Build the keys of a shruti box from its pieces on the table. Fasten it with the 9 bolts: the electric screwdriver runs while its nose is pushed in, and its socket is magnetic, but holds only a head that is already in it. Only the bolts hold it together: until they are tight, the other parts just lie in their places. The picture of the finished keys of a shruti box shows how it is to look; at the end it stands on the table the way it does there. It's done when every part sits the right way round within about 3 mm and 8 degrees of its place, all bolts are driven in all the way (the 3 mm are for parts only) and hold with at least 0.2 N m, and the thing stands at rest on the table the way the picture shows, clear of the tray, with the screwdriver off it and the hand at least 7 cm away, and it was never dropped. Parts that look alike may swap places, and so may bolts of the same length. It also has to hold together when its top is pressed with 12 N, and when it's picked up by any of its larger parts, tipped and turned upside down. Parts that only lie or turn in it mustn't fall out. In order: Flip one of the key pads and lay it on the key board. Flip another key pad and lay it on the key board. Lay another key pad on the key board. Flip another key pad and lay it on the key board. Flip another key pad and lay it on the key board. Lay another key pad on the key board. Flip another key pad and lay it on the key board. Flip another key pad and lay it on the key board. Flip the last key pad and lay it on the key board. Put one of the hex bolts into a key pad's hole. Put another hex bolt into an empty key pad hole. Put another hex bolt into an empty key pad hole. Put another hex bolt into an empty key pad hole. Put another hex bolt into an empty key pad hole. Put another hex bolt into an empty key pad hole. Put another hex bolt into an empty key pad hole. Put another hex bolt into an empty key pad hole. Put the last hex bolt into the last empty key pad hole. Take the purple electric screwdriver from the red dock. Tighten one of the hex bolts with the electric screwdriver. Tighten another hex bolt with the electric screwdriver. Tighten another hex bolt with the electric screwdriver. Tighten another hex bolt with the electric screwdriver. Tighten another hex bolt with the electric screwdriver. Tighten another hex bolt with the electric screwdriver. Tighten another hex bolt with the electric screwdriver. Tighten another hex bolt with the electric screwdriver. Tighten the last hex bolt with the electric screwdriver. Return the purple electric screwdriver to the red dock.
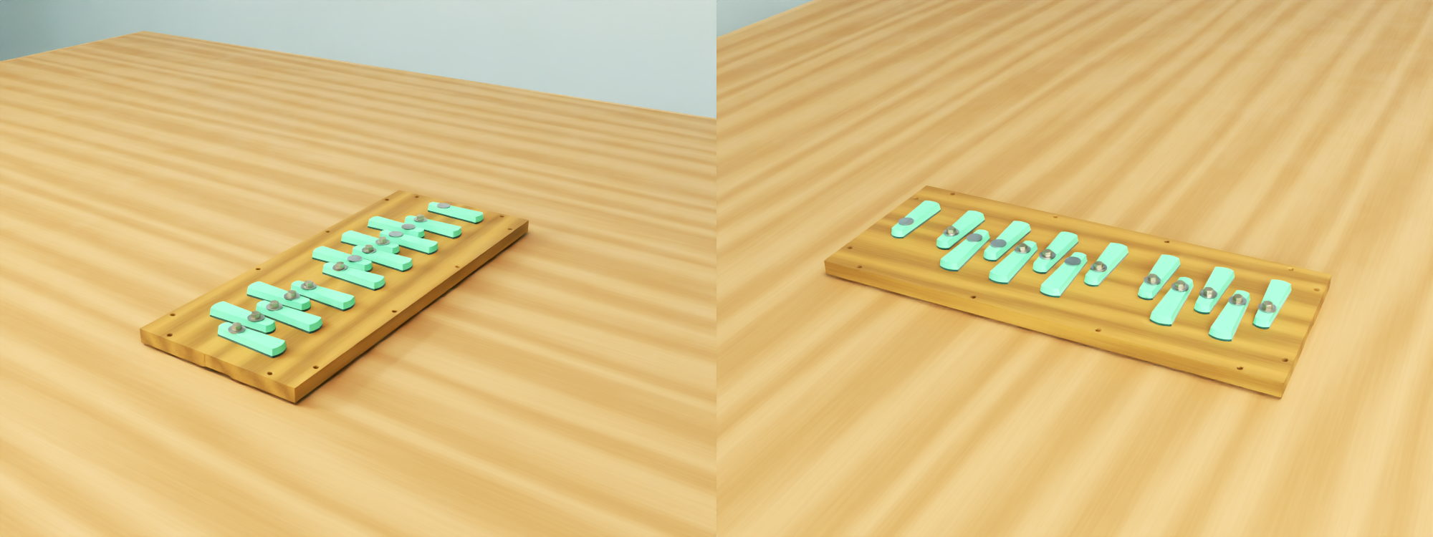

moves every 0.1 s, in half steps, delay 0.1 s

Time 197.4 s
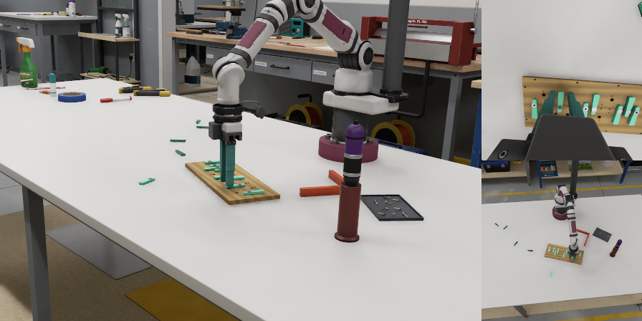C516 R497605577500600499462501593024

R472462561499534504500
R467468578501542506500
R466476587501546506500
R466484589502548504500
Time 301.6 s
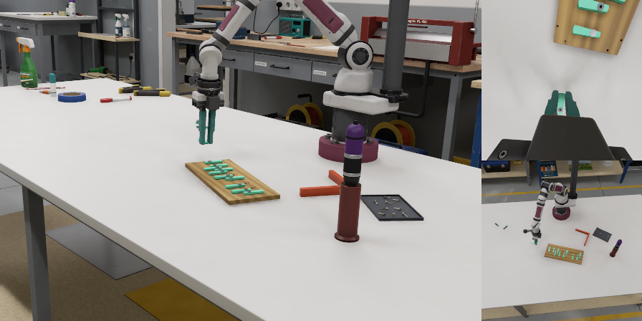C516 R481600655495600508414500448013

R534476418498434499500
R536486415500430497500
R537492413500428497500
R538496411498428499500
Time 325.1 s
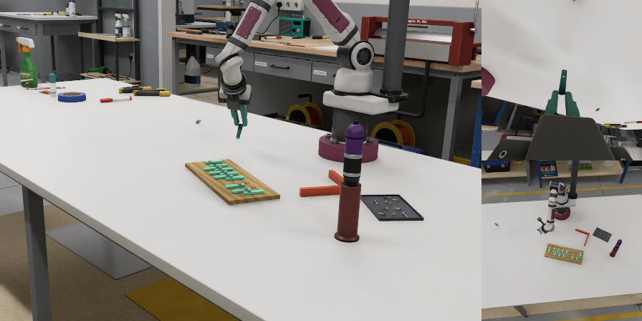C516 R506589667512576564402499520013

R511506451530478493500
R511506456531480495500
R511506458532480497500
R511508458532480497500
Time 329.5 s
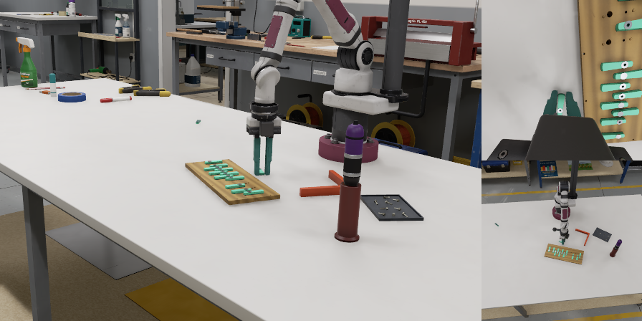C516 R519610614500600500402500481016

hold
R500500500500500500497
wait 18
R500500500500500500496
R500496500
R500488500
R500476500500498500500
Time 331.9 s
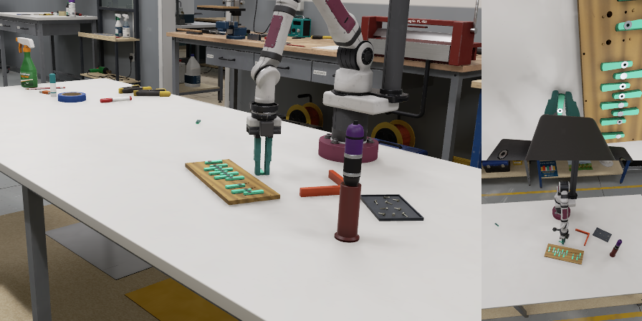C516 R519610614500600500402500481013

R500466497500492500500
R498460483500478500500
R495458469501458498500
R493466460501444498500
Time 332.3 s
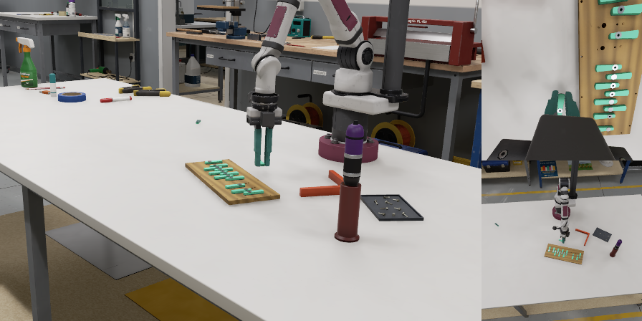C516 R519603612499600500404499473013

R491480456498436499500
R492490454498434499500
R493494452498434499500
R493498452500434500500
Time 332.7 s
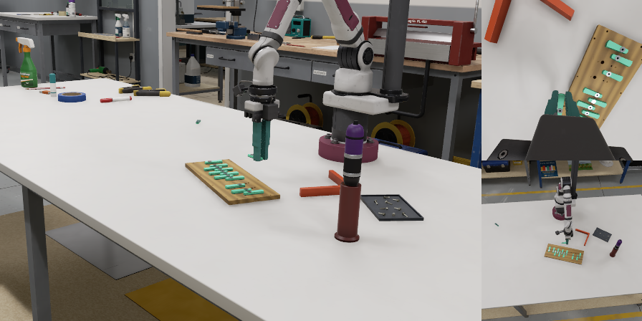C516 R517597603500600501426501432013

R493498452500434500500
R492498454500432500500
R495498454498432499500
R496502455498434499500
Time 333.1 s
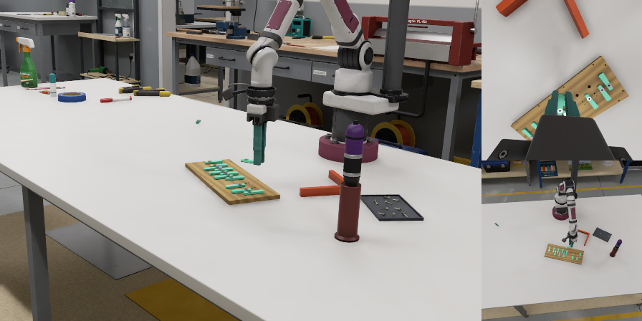C516 R516597593500600502469502405013

R495508454500436500500
R493514455499438502500
R494524461499444502500
R495532474500458500500
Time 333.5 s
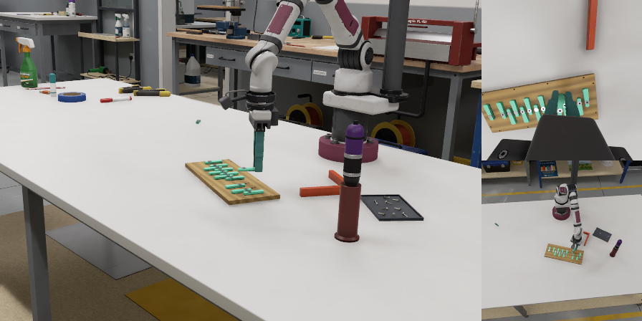C516 R515598584500600503513503401013

R495536486498476499500
R496526495497490500500
R498512499
hold
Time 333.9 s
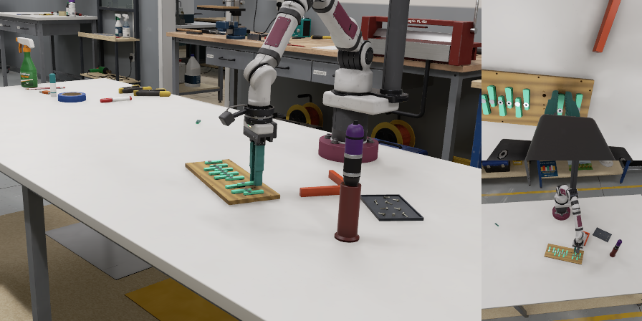C516 R514605579499600502539502408013

R502500501500500500500
hold
hold
hold
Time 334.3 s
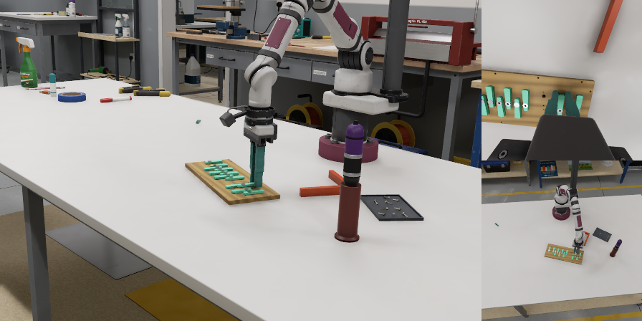C516 R514606579499600502539502408013

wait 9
R500502500
R500504500
R498504499
R498504499
hold
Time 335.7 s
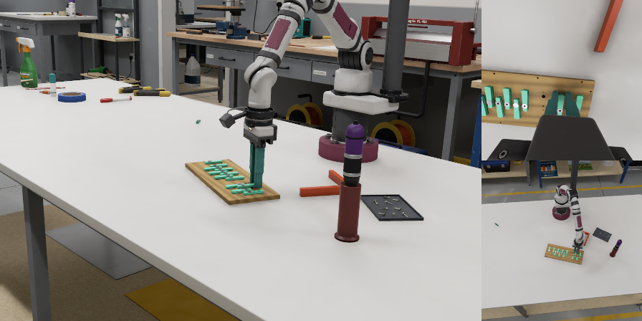C516 R514606579499600502539502408013

R501502498
R501504498
R500504500500500500514
R500502500500500500511
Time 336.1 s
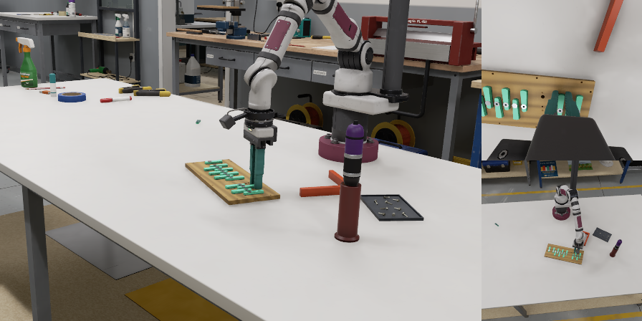C516 R514607578499600502539502408013

hold
R500502500
hold
hold
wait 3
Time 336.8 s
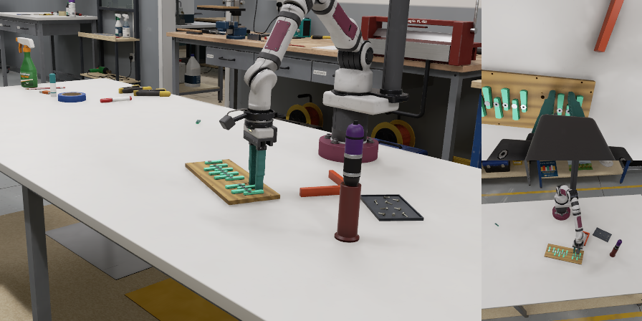C516 R514607578499600502539502408024

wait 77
R500498500
R500490500
R498480503
R495470514500504500500
R491464528499510502512
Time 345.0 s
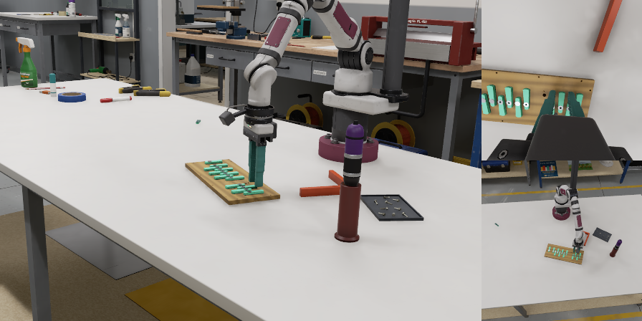C516 R514604579499600502539502408024

R487468555499516504500
R483476577499524504500
R480482590499528504500
R480486597500530503500
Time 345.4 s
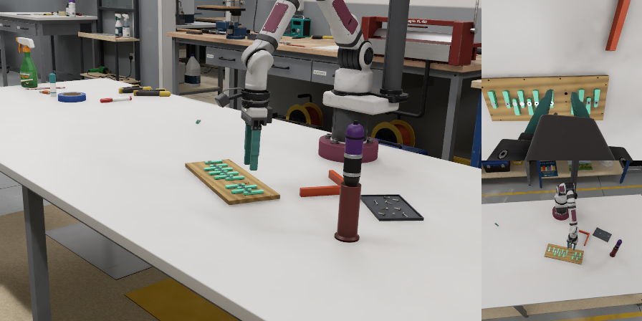C516 R510598592496600500525501403036

R478488603502532504500
R478488606504532505500
R478490606504532505500
R477492605502532507500
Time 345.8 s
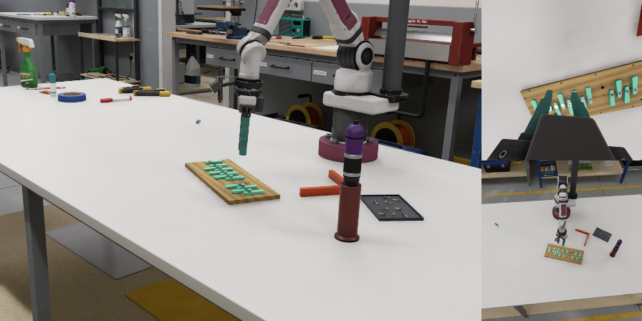C516 R505595615493600501502501400036

R477492608502532507500
R478490610504532505500
R478492610505532504500
R478494610504532505500
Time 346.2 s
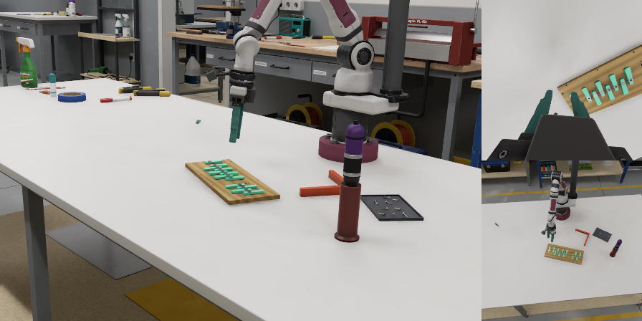C516 R501593635490599502481500402036

R476496606505532506500
R472498604506532505500
R472502601506532505500
R474502603506532505500
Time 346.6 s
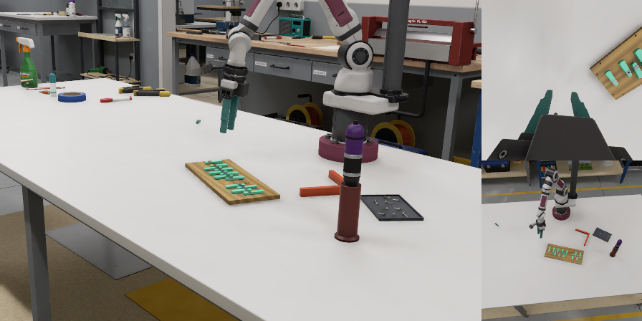C516 R494592661488599506455500411036

R477500605506532505500
R479498609506532505500
R478502606506532505500
R478506603508532506500
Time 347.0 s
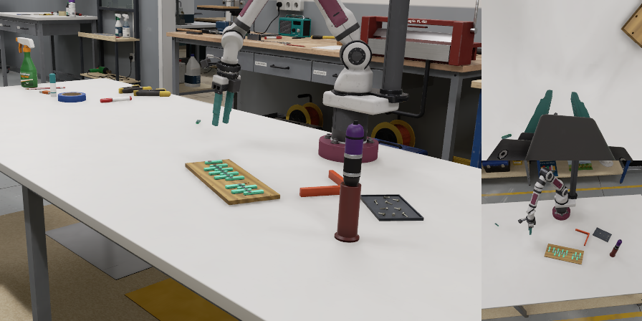C516 R489592684487598511435500424036

R477504605508532506500
R476502606506532505500
R477500605508532503500
R480502604508532503500
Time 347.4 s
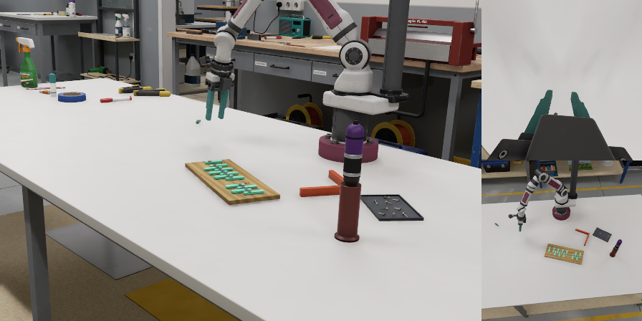C516 R484593706487598517419500442036

R478506606508532503500
R474510608509532504500
R474508608509532504500
R476508606508532503500
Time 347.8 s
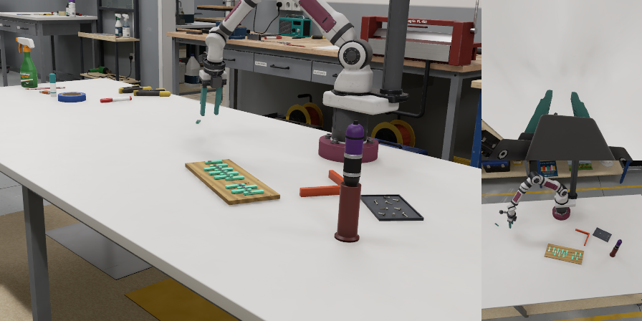C516 R479595729491597524407500463036

R474508605509532502500
R474512605509532502500
R474516603509532502500
R475518601509530502500
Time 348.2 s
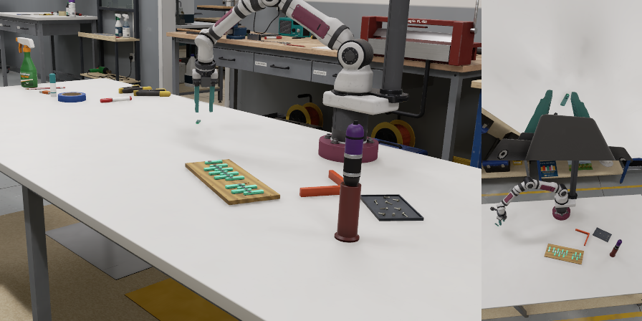C516 R473597751497596529401501487036

R478524593509526502500
R483530577508522503500
R490536550506516502500
R495534526504508501500
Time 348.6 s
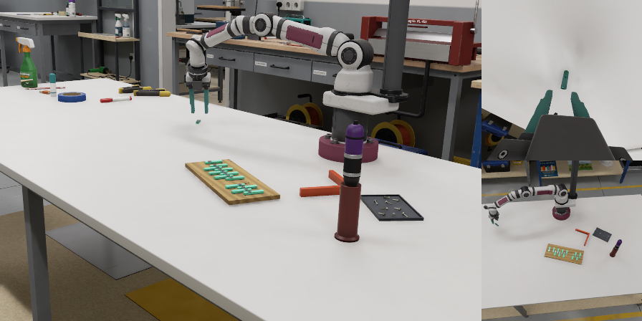C516 R469603769502594533400500506036

R496522512
hold
hold
hold
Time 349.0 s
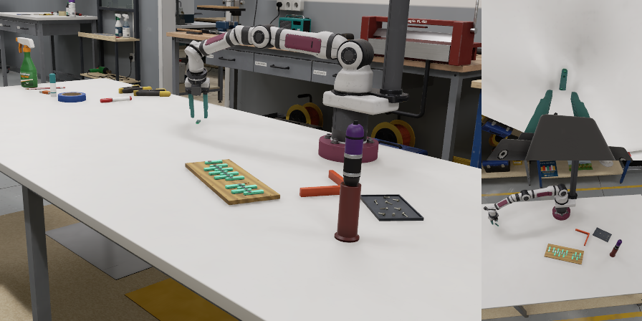C516 R468606771503594534400500508036

R500500500
hold
hold
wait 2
R499506502
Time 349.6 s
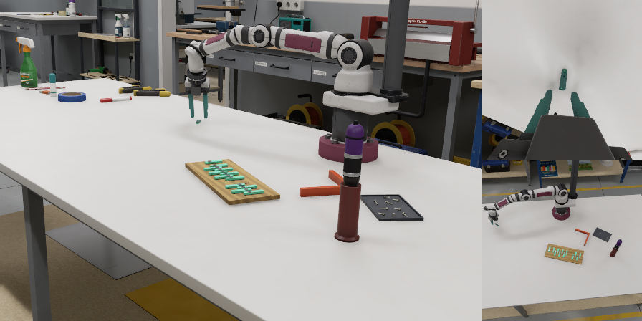C516 R468606771503594534400500507036

R498512503
R499512504
R500508503
R499506502
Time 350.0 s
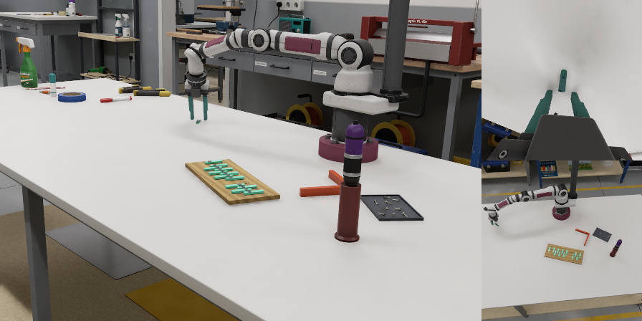C516 R468609772503594534400500508036

R497504500
hold
R500502500
R500502500500500500496
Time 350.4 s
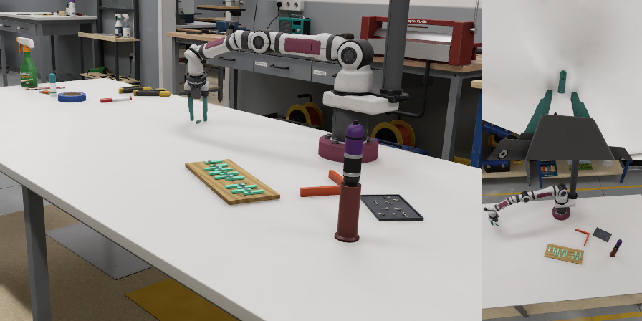C516 R468609772503594534400500507036

hold
hold
R500500500500500500496
hold
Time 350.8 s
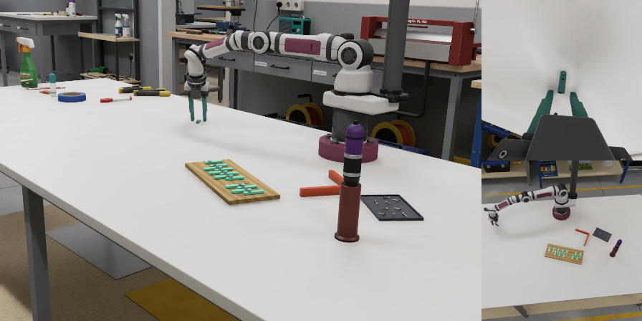C516 R468610772503594534400500507028

R500500500500500500496
hold
R500500500500500500496
hold
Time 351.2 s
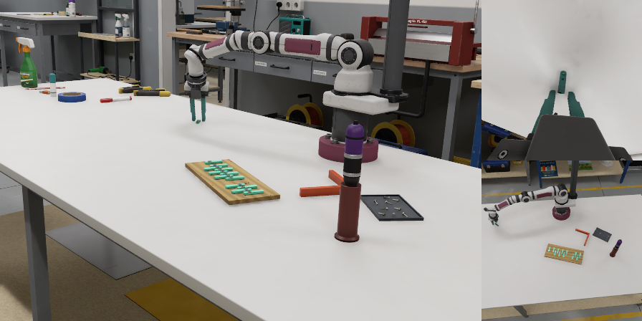C516 R468610772503594534400500507024

R500500500500500500496
hold
R500500500500500500496
hold
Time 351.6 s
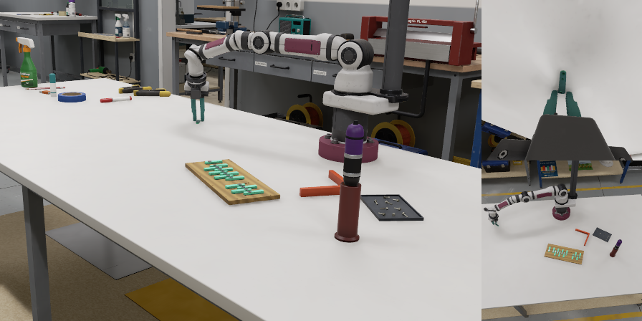C516 R468610772503594534400500507013

R500500500500500500496
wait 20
R500498500
R500488500
R501476498
R504464498
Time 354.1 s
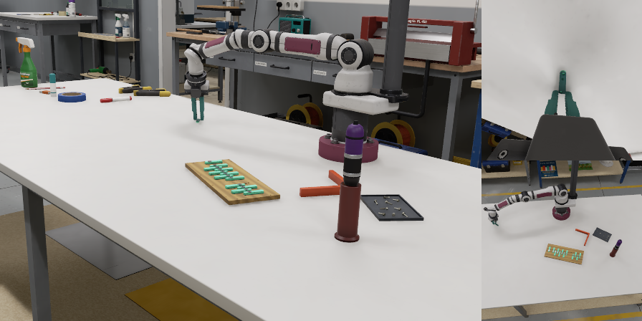C516 R468608772503594535400500507013

R510456490
R527456470500496500500
R544464451500494500500
R556484435498494499500
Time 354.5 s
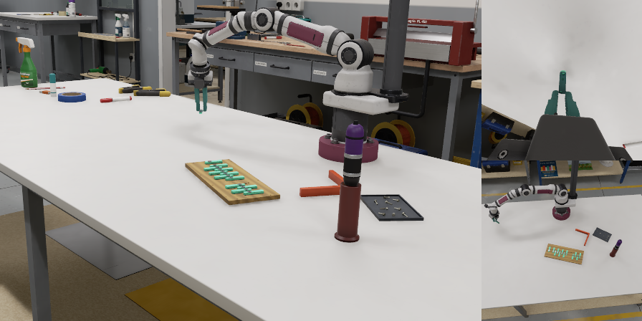C516 R472599768501593536400499505013

R555508429497494498500
R542536444497494498500
R526552465
R512548484
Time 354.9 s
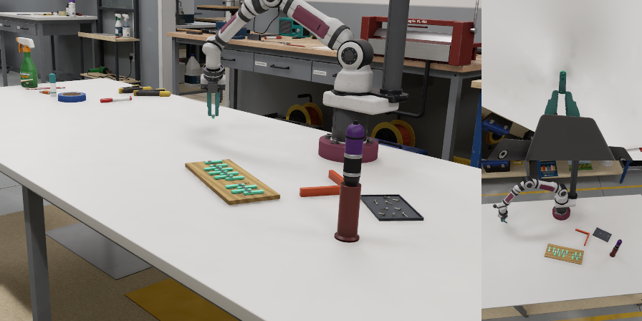C516 R482603755499594535400499500013

R503534492
R501518496
R501508498
R500504500
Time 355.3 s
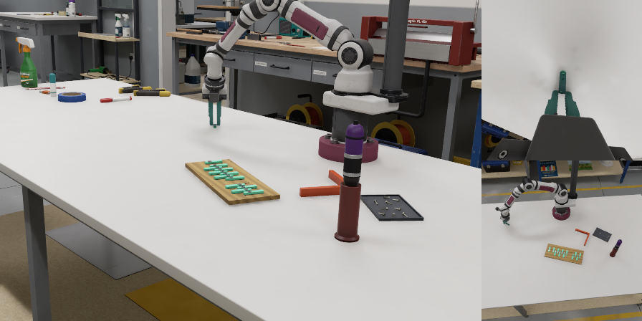C516 R483609753500594534400500501013

R500504500500500500523
R500502500
hold
hold
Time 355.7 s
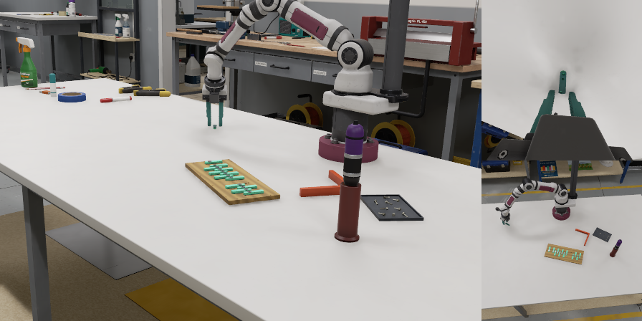C516 R483610753500594534400499501034

R500498500
R500488500
R500480500
R500478500
